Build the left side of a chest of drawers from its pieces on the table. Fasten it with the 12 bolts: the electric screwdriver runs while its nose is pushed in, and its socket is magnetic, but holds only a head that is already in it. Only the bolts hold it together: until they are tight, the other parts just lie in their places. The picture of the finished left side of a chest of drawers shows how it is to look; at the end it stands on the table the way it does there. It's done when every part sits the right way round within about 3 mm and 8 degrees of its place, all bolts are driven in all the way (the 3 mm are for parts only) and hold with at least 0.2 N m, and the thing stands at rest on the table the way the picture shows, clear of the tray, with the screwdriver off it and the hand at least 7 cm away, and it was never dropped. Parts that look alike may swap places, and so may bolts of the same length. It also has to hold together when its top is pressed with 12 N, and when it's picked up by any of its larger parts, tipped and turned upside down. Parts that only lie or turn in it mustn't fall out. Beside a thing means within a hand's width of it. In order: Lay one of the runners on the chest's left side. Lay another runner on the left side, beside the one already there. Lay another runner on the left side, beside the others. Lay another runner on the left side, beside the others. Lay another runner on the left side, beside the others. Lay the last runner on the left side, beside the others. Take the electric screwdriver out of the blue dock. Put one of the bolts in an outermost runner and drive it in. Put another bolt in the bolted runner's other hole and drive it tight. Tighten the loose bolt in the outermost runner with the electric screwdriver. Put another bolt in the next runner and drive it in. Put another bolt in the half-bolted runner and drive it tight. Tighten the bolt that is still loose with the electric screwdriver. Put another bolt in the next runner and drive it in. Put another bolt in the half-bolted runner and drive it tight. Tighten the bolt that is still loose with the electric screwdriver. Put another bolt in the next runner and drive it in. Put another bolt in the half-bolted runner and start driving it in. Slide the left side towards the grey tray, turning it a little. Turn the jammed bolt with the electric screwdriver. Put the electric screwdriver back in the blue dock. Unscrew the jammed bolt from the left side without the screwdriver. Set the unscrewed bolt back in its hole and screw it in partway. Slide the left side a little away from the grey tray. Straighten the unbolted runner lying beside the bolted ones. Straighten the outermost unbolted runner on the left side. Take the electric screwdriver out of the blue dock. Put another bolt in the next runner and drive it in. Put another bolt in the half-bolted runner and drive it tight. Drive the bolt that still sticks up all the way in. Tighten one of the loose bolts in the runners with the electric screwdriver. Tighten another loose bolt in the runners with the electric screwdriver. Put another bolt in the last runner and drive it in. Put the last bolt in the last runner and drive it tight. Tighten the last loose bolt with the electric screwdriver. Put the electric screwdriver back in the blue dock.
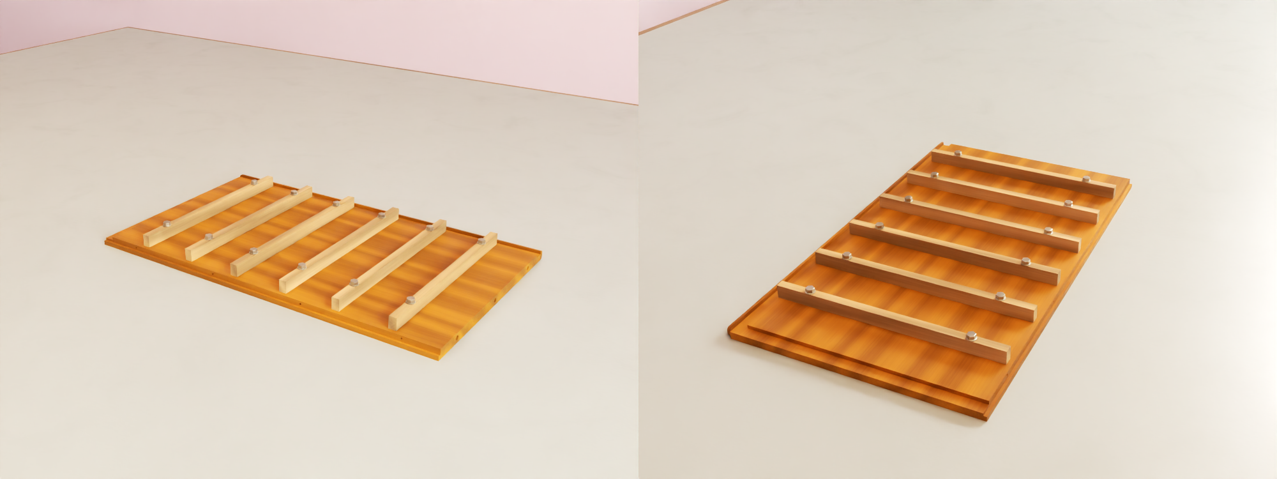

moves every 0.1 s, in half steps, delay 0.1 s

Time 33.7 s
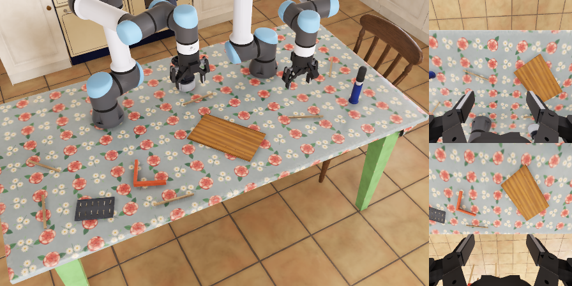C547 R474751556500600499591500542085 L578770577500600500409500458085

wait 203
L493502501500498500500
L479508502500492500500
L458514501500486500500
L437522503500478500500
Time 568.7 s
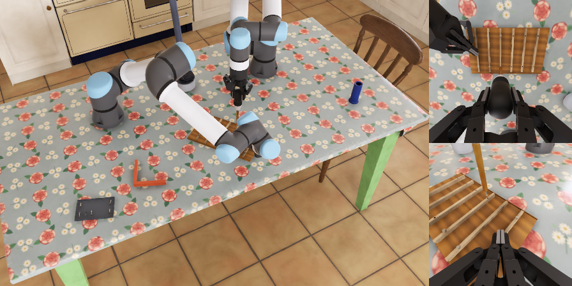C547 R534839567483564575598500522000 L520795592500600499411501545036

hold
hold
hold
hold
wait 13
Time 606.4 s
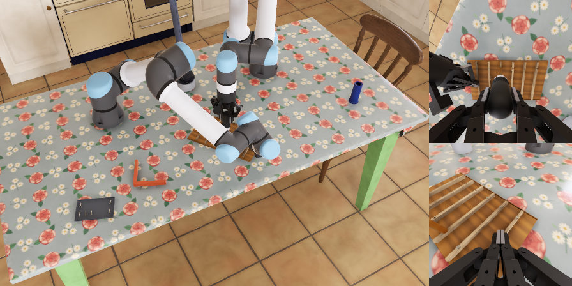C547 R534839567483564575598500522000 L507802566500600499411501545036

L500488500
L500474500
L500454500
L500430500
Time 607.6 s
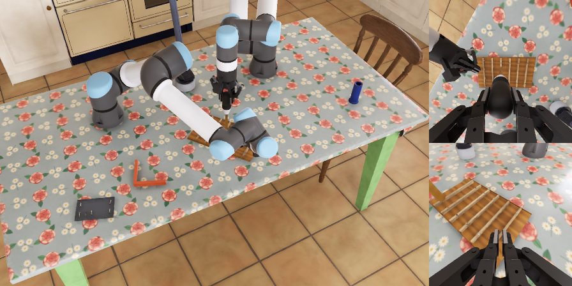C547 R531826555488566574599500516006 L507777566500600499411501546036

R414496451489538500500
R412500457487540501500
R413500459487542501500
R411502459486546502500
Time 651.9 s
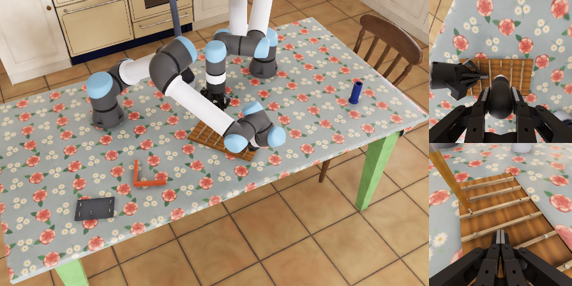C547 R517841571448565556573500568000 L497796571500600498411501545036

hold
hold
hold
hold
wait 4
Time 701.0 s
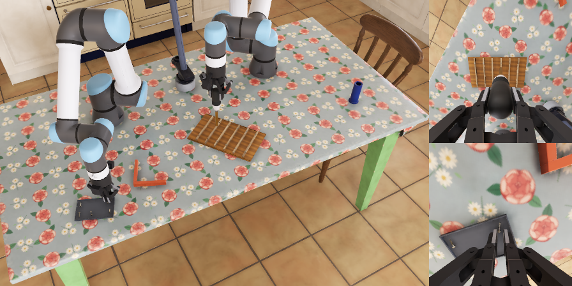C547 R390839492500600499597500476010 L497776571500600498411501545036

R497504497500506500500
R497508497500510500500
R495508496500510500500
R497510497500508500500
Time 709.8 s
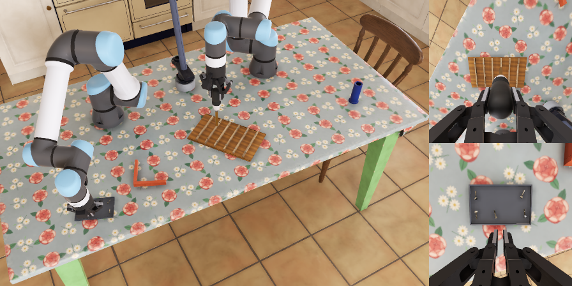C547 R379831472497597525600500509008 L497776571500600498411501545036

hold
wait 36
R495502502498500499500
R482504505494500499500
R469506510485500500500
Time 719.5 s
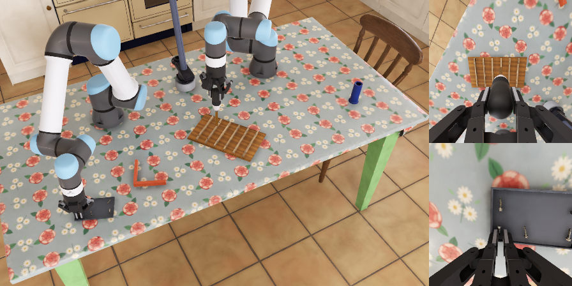C547 R365843477491600498598510515008 L497776571500600498411501545036

R502504501500500496500
R504502502500500496500
R504502502501500494500
R504502500501500492500
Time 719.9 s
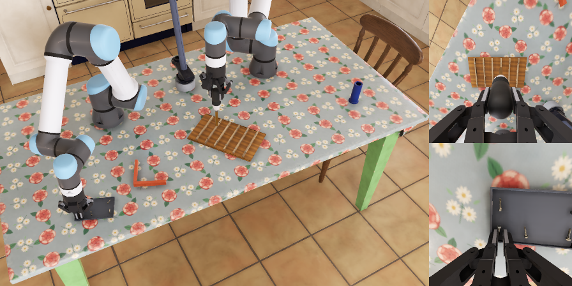C547 R365843477493600498599508515008 L497776571500600498411501545036

R503502499501500492500
R502502501501500492500
hold
hold
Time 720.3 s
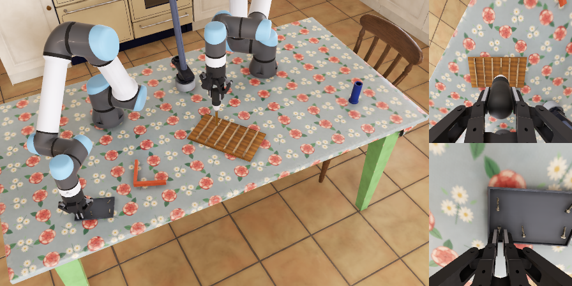C547 R365843477498600499599502515008 L497776571500600498411501545036

R502502501501500498500
hold
R500502500
hold
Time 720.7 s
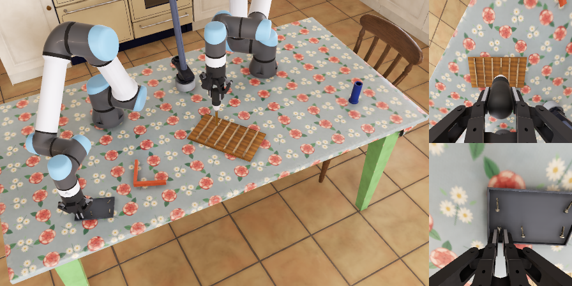C547 R365843477500600499599500515008 L497776571500600498411501545036

hold
hold
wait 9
R500502500500500500497
hold
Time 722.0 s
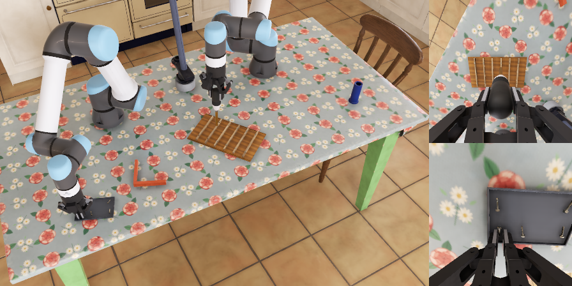C547 R365843477500600499599500515008 L497776571500600498411501545036

hold
hold
R500500500
hold
R500502500
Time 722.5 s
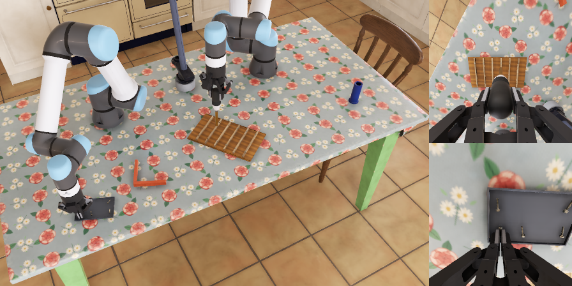C547 R365843477500600499599500515002 L497776571500600498411501545036

hold
hold
hold
hold
hold
hold
R500500500
hold
R500502500
hold
hold
hold
hold
hold
hold
hold
hold
hold
hold
R500500500
hold
R500502500
hold
hold
hold
hold
hold
hold
hold
hold
hold
hold
hold
hold
hold
R500500500
hold
R500502500
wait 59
R500496500
R502480501
R509460504
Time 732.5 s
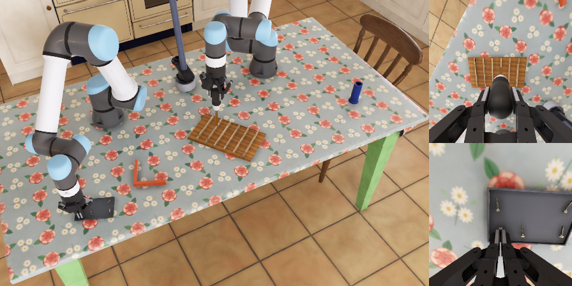C547 R365842477500600499599500515002 L497776571500600498411501545035

R523440512504500502500
R540426524510498502500
R554424537514496502500
R565432546516496503500
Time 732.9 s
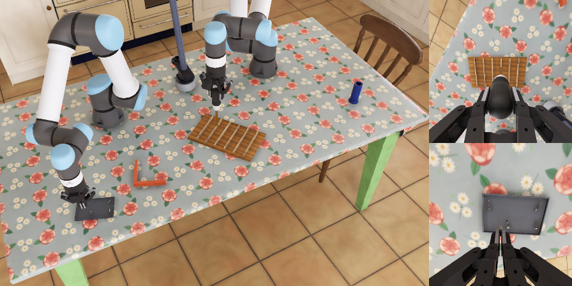C547 R372829481499600503599501516002 L497776571500600498411501545035

R570434548518496504500
R572434549521496503500
R576434551523496503500
R577436554524494504500
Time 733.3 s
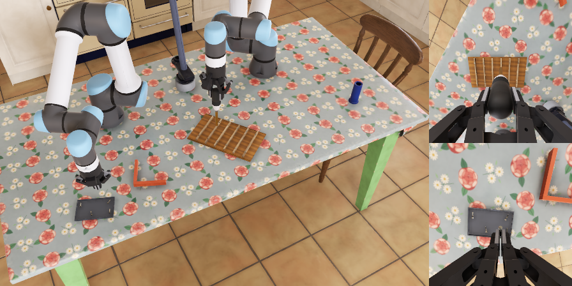C547 R387814492496599516598501519002 L497776571500600498411501545035

R577444554524494504500
R582450556526494505500
R587462560529494504500
R589472561529496504500
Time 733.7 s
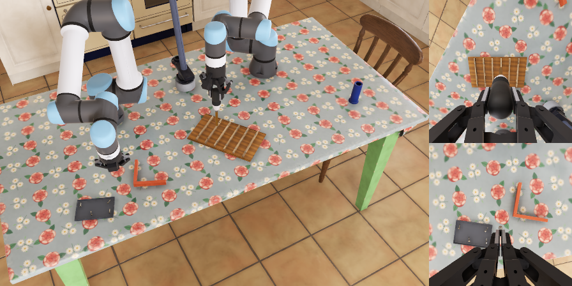C547 R405802504491594532597501524002 L497776571500600498411501545035

R589486561528496506500
R590494564530494507500
R590500564530494507500
R591500562530494507500
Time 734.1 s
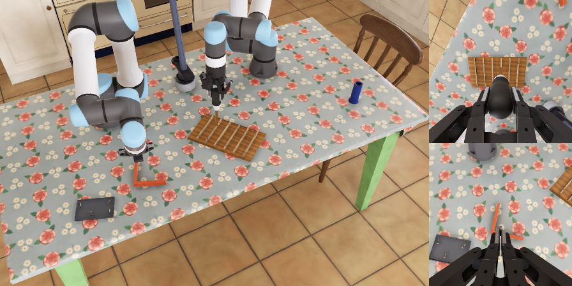C547 R424799518485585550596501528002 L497776571500600498411501545035

R590500564529494508500
R592500564529494508500
R590498564529494508500
R591500562529496508500
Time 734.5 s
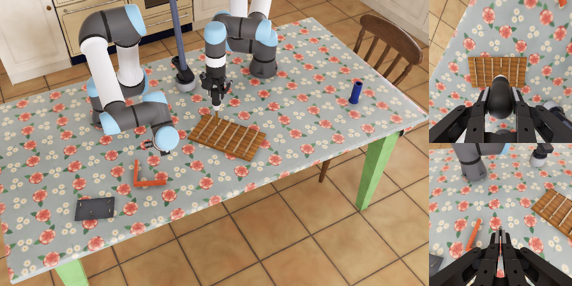C547 R444799532476572565594501533002 L497776571500600498411501545035

R591500562529496508500
R593500563529494508500
R591500562526494509500
R593506563526496509500
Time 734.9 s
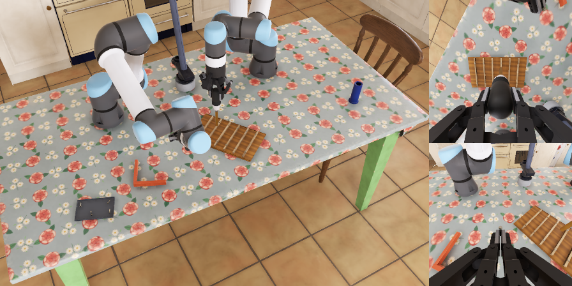C547 R464799545468557576593501538002 L497776571500600498411501545035

R591514562526496509500
R587526560526496509500 L502498505
R585536559526496511500 L510498517500496500500
R582546556524498510500 L518498534500490500500
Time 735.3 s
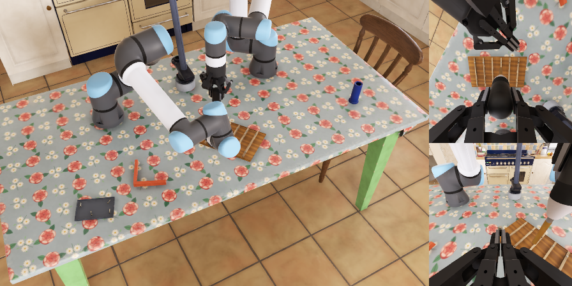C547 R483802559461540583591501542002 L498776572500600498411501545035

R581552555522498510500 L527500553500482500500
R580556552520496509500 L534498567500476500500
R578558552518496508500 L537496575500472500500
R576560555518498508500 L535498574500472500500
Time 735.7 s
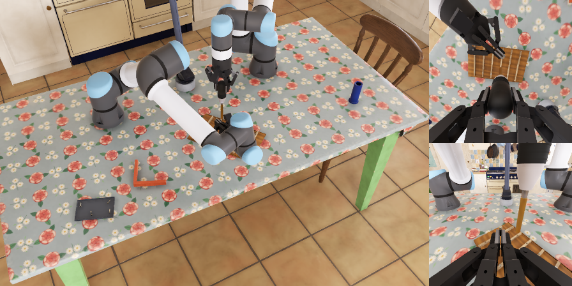C547 R501813570456524586589501546002 L504776584500600498405501531035

R568560563516498507500 L530500561503480499500
R553558569513500506500 L522506545503488499500
R526548575507500503500 L512514523
R501536568504502502500 L505520509500498500500
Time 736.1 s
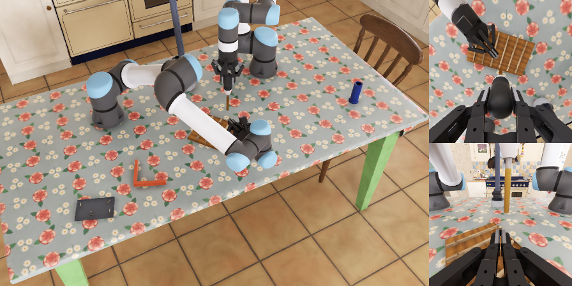C547 R513825584453514587588500547002 L510777596500600498402501518035

R489522550502502501500 L502522501
R489514530 L500516500
hold
hold
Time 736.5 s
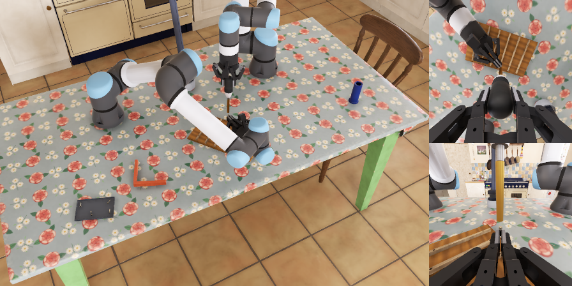C547 R512830594453512588588500547002 L510782597500600499402501518035

hold
hold
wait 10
L500500500
L501504498
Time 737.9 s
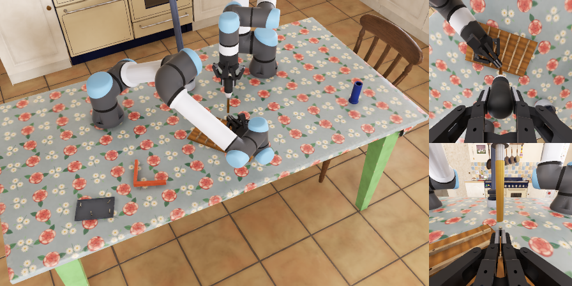C547 R512830594453512588588500547002 L510782597500600498402501518035

L501506498
L503506499
L500504500
L500504500
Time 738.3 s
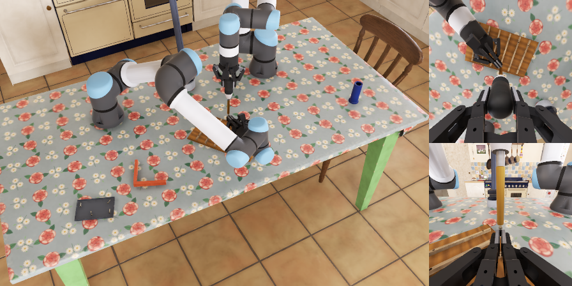C547 R512830594453512588588500547002 L510783597500600499402501518035

L500504500
L500504500
L500502500
L500502500
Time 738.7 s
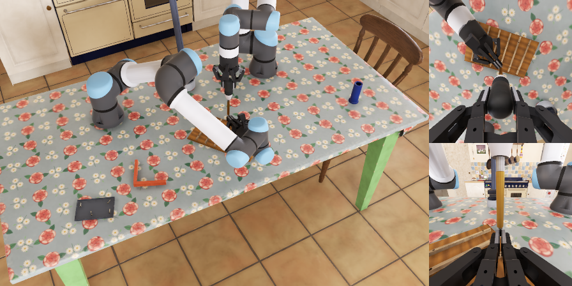C547 R512830594453512588588500547002 L510785597500600498402501518035

hold
L500500500
L500500500
hold
R499498502
hold
R500498500
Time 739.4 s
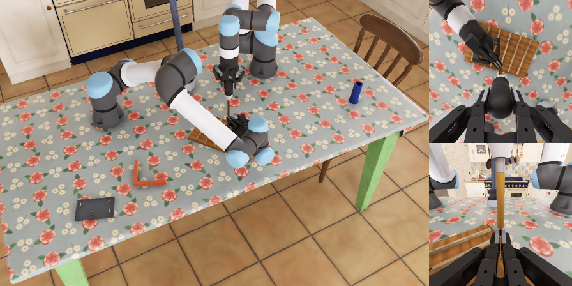C547 R512830594453512588588500547002 L510785597500600499402501518035

hold
hold
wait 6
L500502500500490500500
L498502499500478500500
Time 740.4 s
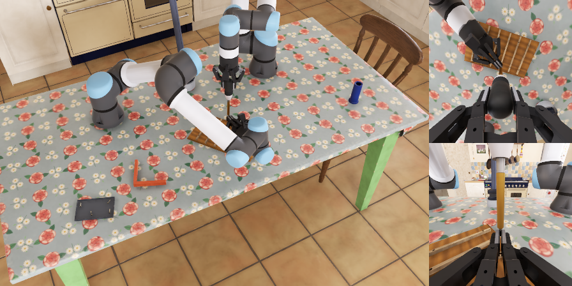C547 R512830594453512588588500547002 L510785597500600499402501518035

L498500499500470500500
L501498498500468500500
L503498499500468500500
L502500501498468499500
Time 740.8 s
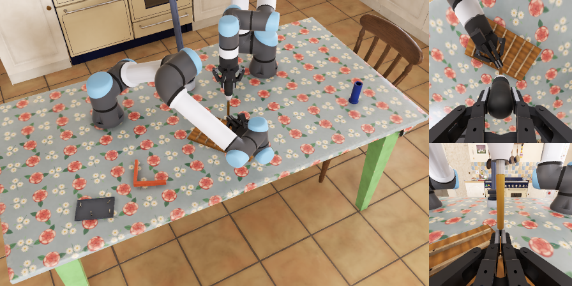C547 R512829594453512588588500547002 L510785596501600499400501497035

L502500501498470499500
L502500501500470500500
L500500500501468498500
L499500502501468498500
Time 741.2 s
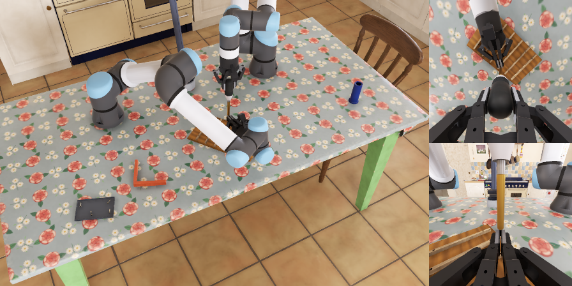C547 R512830594453512588588500547002 L510785596500600499404500474035

L500500500501494498500
L500500500500534500500
L500500500500558500500
L500500500500562500500
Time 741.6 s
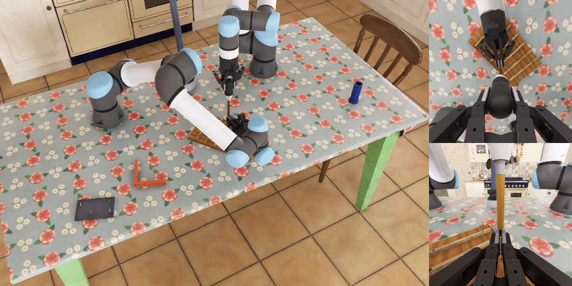C547 R512830594453512588588500547002 L510785596501600499404501472036

L500500500501564498500
L500500500500564500500
L500500500500564500500
L500500500498562499500
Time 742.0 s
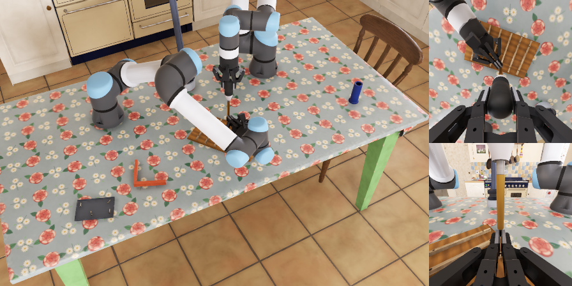C547 R512830594453513588588500547002 L510785596500600499402501521036

L500500500498564499500
L501498498500564500500
L501500498500538500500
L500500500498502499500
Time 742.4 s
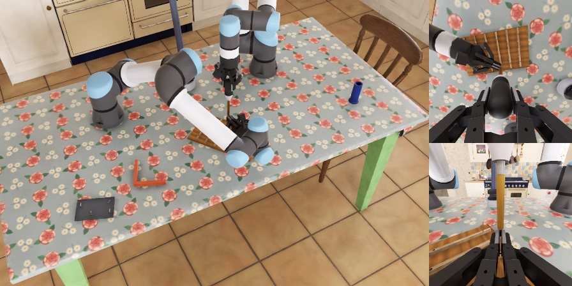C547 R512830594453512588588500547002 L510785596500600499423501564036

L500500500498480499500
L500500500500472500500
L500500500500470500500
L500498500500472500500
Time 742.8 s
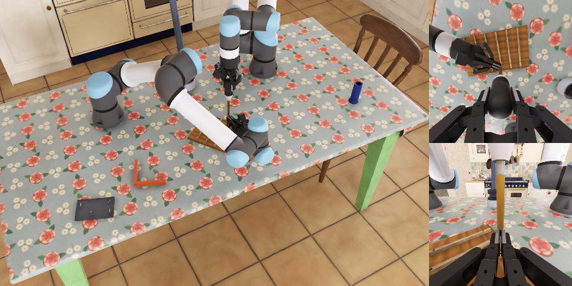C547 R512830594453512588588500547002 L510785596500600498418501558035

L500500500500480500500
hold
hold
hold
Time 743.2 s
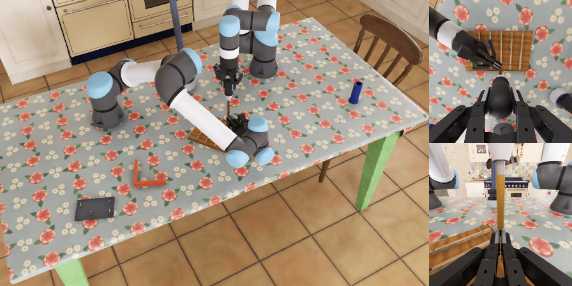C547 R512830594453512588588500547002 L510785596500600499411501545035

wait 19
R500500500500500500507
hold
hold
hold
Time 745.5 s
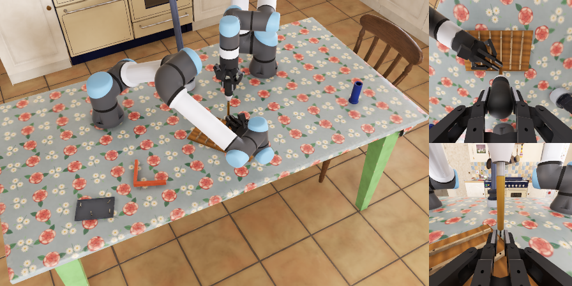C547 R512830594453513588588500547013 L510786597500600499411501545035

hold
hold
R503500493
R511498481
R520496465492500494500
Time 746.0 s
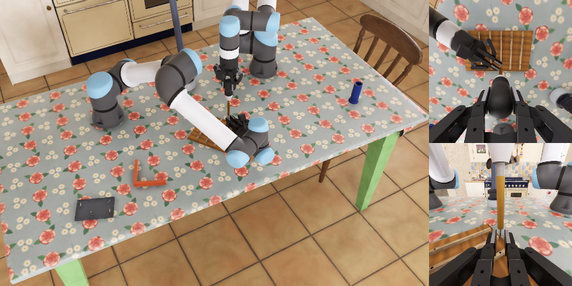C547 R512829592453513588588500547013 L510786596500600499411501545035

R528498451477500488500
R533500445464500482487 L500504500
R536508444458500477500 L498516499
R535514445454500475500 L498528499
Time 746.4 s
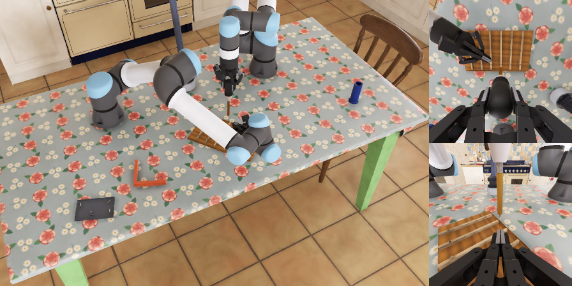C547 R518830582456534583588500547000 L510787596500600499411501545035

R531524450454500475500 L497536501
R522534464463500479500 L499536502
R512540483477500488500 L500526500
R502536496487500494500 L500514500
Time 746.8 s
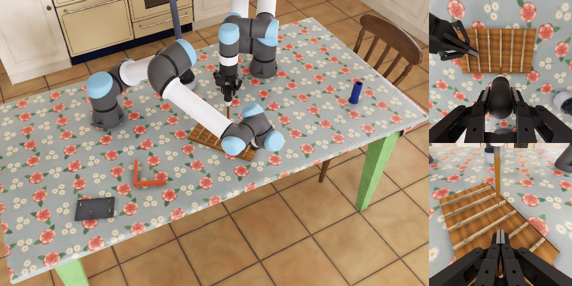C547 R524835572463562570588500547000 L510794596500600499411501545035

R500524500 L500504500
R500514500 L500500500
hold
hold
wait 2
